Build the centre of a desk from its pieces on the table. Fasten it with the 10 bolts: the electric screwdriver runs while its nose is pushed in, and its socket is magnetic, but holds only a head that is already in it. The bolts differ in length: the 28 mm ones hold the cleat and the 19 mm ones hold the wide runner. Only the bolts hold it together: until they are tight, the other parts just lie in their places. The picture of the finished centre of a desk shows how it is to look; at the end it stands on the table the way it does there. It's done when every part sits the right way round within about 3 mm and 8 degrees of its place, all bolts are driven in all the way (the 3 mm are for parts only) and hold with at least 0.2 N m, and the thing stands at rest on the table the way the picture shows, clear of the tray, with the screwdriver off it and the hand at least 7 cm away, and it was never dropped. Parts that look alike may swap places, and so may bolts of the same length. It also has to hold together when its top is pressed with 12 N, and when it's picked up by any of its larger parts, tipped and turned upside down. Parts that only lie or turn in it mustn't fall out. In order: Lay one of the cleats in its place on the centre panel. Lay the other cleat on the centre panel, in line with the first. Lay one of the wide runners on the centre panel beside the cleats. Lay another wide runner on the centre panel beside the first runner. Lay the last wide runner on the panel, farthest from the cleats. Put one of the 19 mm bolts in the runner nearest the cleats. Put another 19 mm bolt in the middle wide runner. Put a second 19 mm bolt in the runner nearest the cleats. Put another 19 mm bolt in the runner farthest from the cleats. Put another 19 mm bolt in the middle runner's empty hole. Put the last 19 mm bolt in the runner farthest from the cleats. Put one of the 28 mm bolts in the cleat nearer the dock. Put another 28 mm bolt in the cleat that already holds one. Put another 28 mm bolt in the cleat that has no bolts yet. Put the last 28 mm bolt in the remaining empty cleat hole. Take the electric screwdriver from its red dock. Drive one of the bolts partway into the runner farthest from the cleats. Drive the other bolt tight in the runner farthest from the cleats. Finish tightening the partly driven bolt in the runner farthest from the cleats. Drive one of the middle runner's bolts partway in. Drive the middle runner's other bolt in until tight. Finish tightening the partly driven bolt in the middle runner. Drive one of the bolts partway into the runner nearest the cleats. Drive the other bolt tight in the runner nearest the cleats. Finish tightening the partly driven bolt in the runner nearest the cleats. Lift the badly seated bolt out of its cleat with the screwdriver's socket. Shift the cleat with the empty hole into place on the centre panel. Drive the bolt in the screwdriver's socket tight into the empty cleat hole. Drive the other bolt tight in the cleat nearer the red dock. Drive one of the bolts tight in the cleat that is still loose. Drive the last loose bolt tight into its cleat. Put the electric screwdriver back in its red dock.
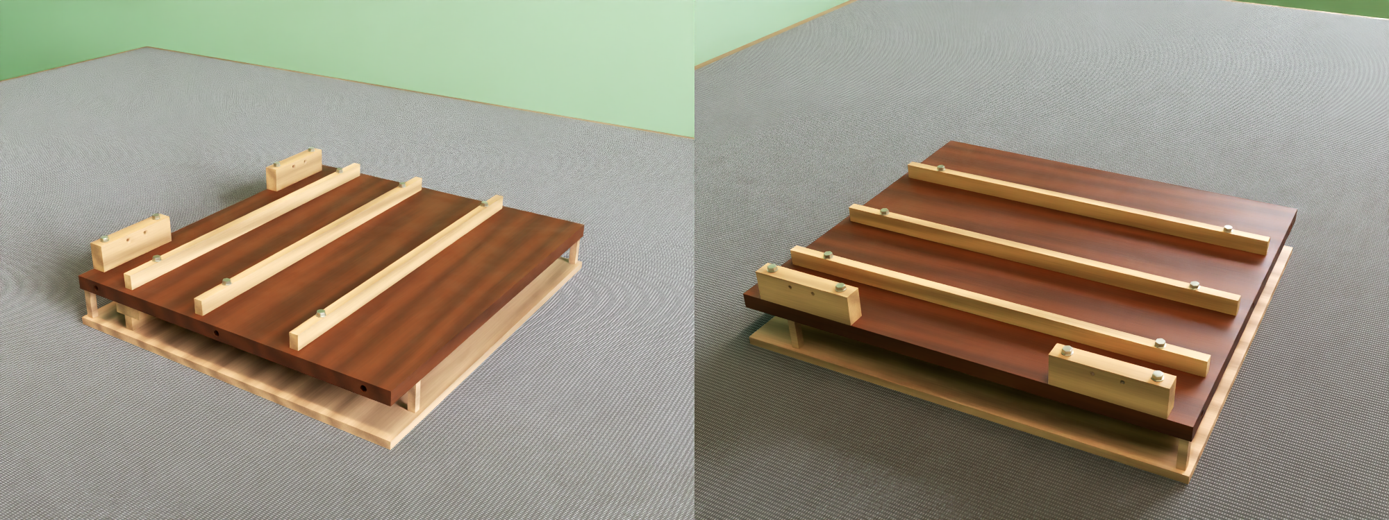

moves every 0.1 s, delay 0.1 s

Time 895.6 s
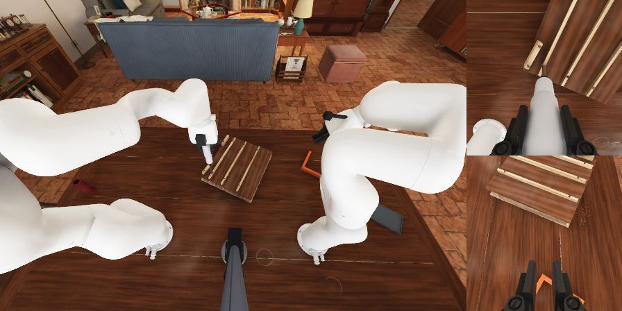C554 R590639372436577502503500600017e561562296 L473638357501600500600499497034e414561268

hold
hold
L499505499
hold
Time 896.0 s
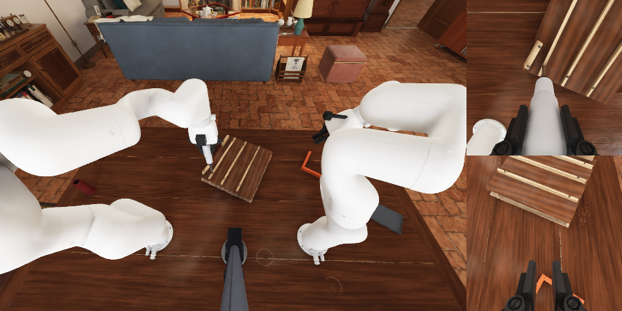C554 R590639372436577502503500600017e561562296 L473638357501600500600499498034e414561268

hold
hold
L499505499
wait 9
Le506501496
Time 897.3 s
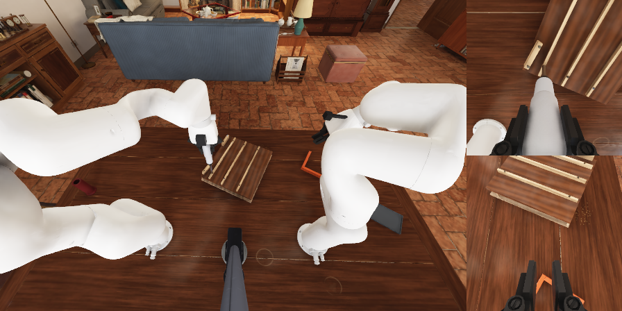C554 R590639372436577502503500600017e561562296 L473638357501600500600499497034e414561268

hold
hold
L499505499
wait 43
L499503499500497501500
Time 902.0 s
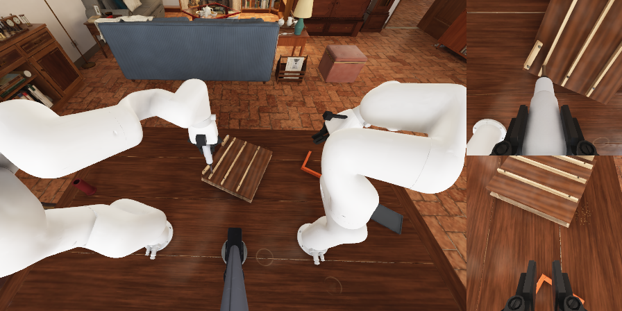C554 R590639372436577502503500600017e561562296 L473638357501600500600499497034e416561268

L499501500500493501500
L499500500500494501500
L499500500
L500500500
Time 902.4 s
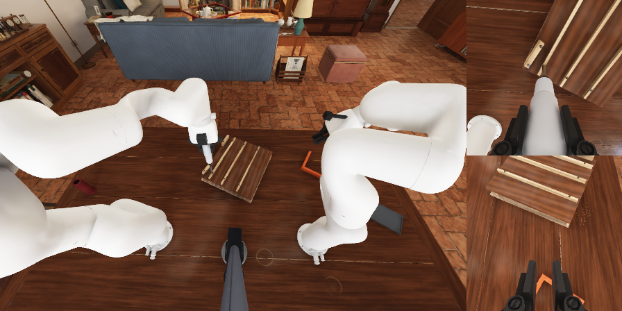C554 R590639372436577502503500600017e561562296 L473638357501600500600499504034e416561267

L500499500
L500497500
L500496500
L500494500
L500492500
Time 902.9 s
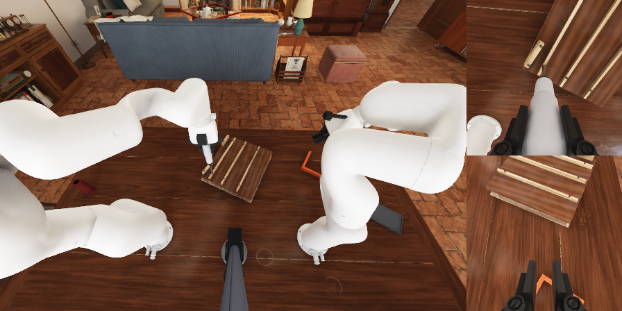C554 R590639372436577502503500600017e561562296 L473638357501600500600499504034e416561267

L499490499
L497487499
L490482501500502499500
L481482502500504500500
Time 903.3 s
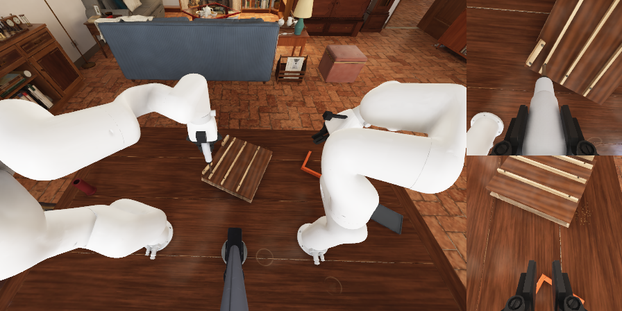C554 R590639372436577502503500600017e561562296 L472633357500600500600500504034e416561266

L478485503500505500500
L480491502500504500500
L487496501500502500500
hold
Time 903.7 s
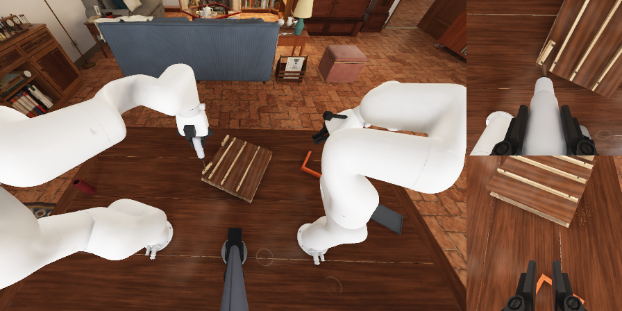C554 R590639372436577502503500600017e561562296 L464628358501600500600499498034e414562263

L499499500
hold
hold
hold
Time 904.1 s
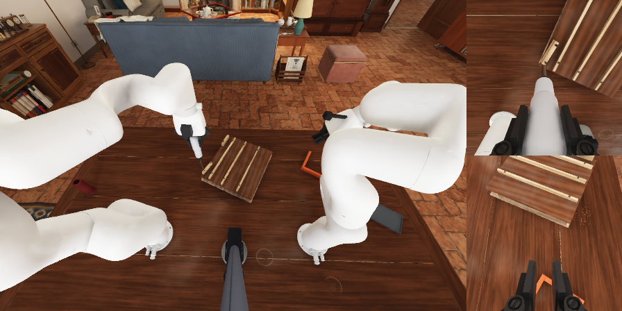C554 R590639372436577502503500600017e561562296 L462628358501600500600499497034e414563262

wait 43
L501500500
L501503501
L501504501
L501504501
L501503501
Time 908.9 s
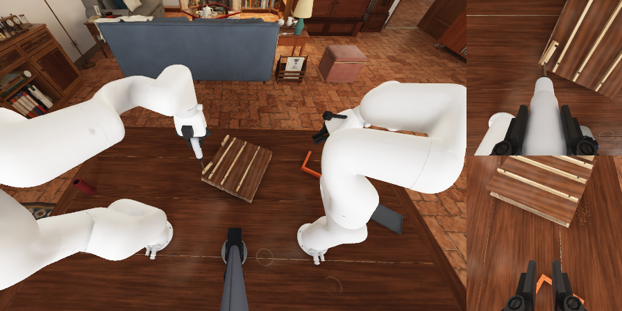C554 R590639372436577502503500600017e561562296 L463629358501600500600499497034e414562263

L501504500
L501503500
L501503500
L501502501
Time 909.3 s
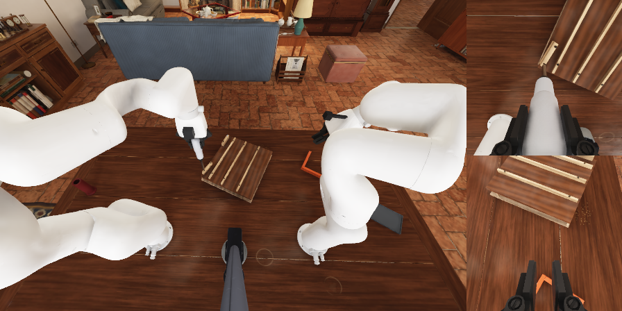C554 R590639372436577502503500600017e561562296 L463631358500600500600500497034e414562263

hold
hold
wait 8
L500500500
hold
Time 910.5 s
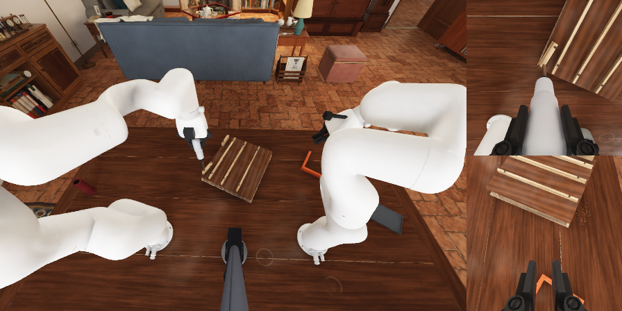C554 R590639372436577502503500600017e561562296 L463631358501600500600499497034e414562264

hold
hold
L500500500
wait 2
L500500500
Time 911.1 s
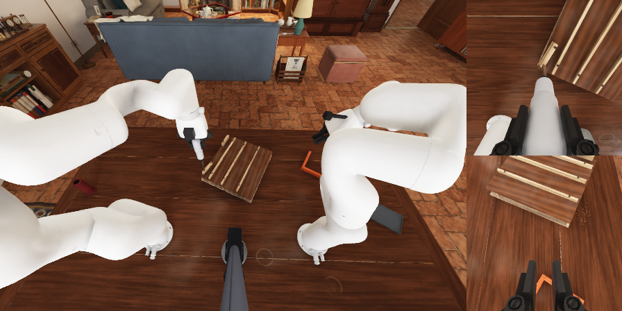C554 R590639372436577502503500600017e561562296 L463632358501600500600499497034e414562264

hold
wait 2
L500500500
hold
hold
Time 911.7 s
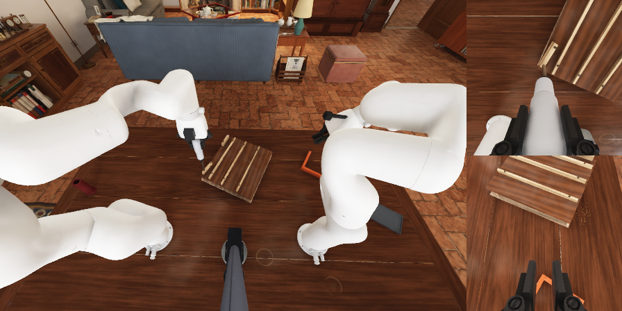C554 R590639372436577502503500600017e561562296 L463632358501600500600499497034e414562264

L500500500
hold
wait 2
L500500500
hold
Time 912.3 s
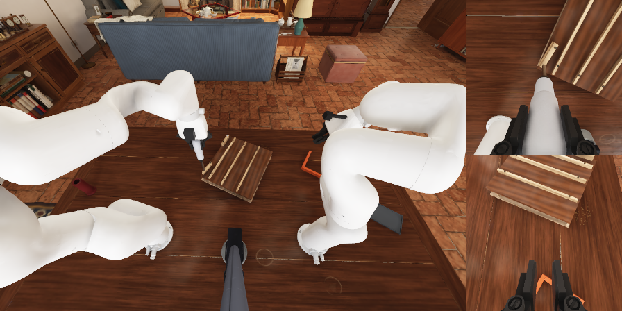C554 R590639372436577502503500600017e561562296 L463633358501600500600499497034e414562264

hold
hold
L500500500
hold
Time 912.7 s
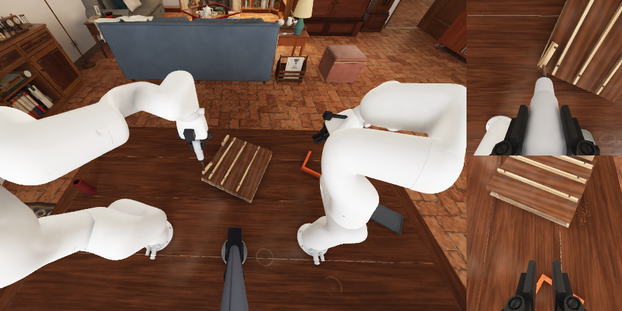C554 R590639372436577502503500600017e561562296 L463633358501600500600499497034e414562264

hold
hold
hold
hold
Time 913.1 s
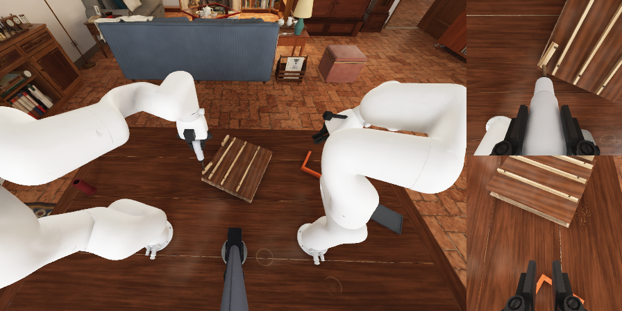C554 R590639372436577502503500600017e561562296 L463633358501600500600499497034e414562264

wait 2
L498499501
L496500502
L496500502
hold
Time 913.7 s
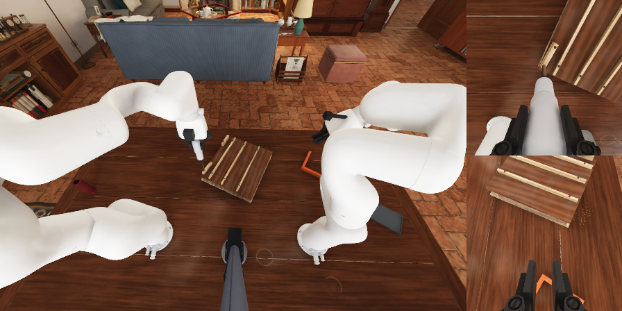C554 R590639372436577502503500600017e561562296 L463633359500600500600500497034e414562264

hold
hold
hold
L500500500
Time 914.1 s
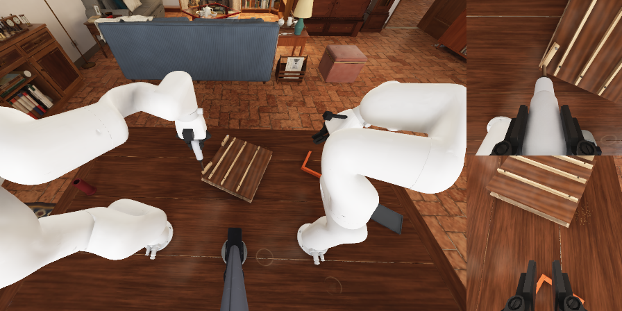C554 R590639372436577502503500600017e561562296 L462634359501600500600499497034e414562264

hold
hold
hold
hold
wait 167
